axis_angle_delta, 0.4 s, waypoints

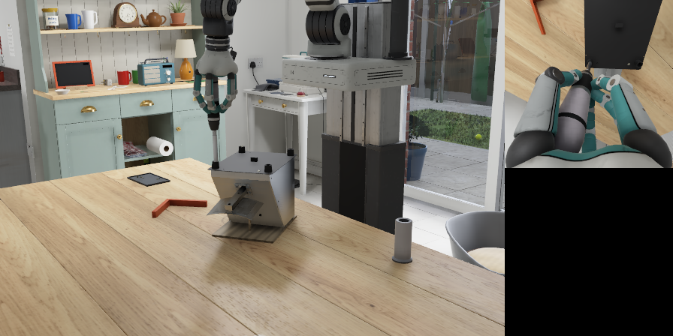R 578 174 347, -1 -13 -99, 31 94 -12, 17, tips 0 -31 149, 15 -3 145, 5 6 140, -5 9 142, -18 3 145. Base. Camera 1339 1481 571, -54 -81 -24, -83 56 -2

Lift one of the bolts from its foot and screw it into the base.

position: 0.2 -0.1 -0.1; rotation: 0.43 0.85 -0.30 0.1; gripper: 0.2; thumb: -0.1 3.4 -1.9; index: -1.4 0.0 -0.7; middle: -0.9 -0.9 -0.8; ring: 0.9 -1.4 -1.2; little: 2.6 -1.9 -1.3
base: 0.0 0.0 0.0
